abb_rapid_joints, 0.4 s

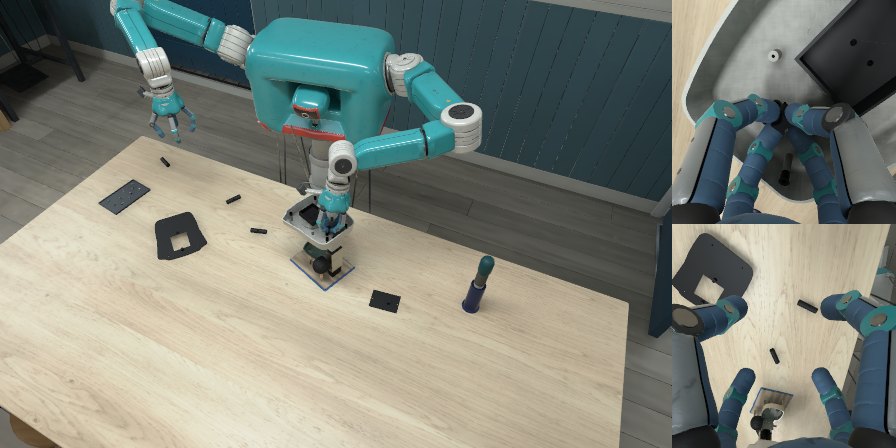R joints 132 94 -123 129 -68 77 103, 332 -348 301, 0 0 -100, -58 81 0, 71, tips 0 -42 123, 42 0 123, 0 42 123, -43 0 123. L joints 85 56 -82 109 -95 69 -49, 473 169 192, 19 -11 -98, -51 -86 0, 7, tips 0 10 123, 13 0 122, 0 -10 123, -13 0 122. Torso joints 447. Base. Camera 1230 433 1079, -64 -21 -74, -30 96 -1
T_ROB_R: MoveAbsJ [131.6,94.0,-123.0,129.1,-67.8,76.7,102.9], vmax, fine, tool0;
T_ROB_R: g_MoveTo 70.9;
T_ROB_R: Set_thumb [0.0,-42.2,123.1];
T_ROB_R: Set_index [42.2,0.0,123.2];
T_ROB_R: Set_middle [0.0,42.2,123.0];
T_ROB_R: Set_ring [-43.2,0.0,123.1];
T_ROB_L: MoveAbsJ [85.4,56.4,-81.9,109.1,-95.4,69.4,-49.1], vmax, fine, tool0;
T_ROB_L: g_MoveTo 7.0;
T_ROB_L: Set_thumb [0.0,10.2,122.8];
T_ROB_L: Set_index [13.4,0.0,122.0];
T_ROB_L: Set_middle [0.0,-10.1,123.3];
T_ROB_L: Set_ring [-12.9,0.0,121.9];
Set_torso [446.9];
Set_base [0.0,0.0,0.0];

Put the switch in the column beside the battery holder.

T_ROB_R: g_MoveTo 71.4;
T_ROB_R: Set_thumb [0.0,-43.1,123.1];
T_ROB_R: Set_index [42.9,0.0,123.2];
T_ROB_R: Set_middle [0.0,42.5,123.0];
T_ROB_R: Set_ring [-43.4,0.0,123.1];
T_ROB_L: MoveAbsJ [85.1,56.8,-82.0,109.6,-95.7,69.2,-48.9], vmax, fine, tool0;
T_ROB_L: g_MoveTo 0.0;
T_ROB_L: Set_thumb [0.0,-1.9,115.8];
T_ROB_L: Set_index [8.4,-2.0,120.0];
T_ROB_L: Set_middle [0.0,9.8,110.3];
T_ROB_L: Set_ring [-7.9,-2.0,119.9];
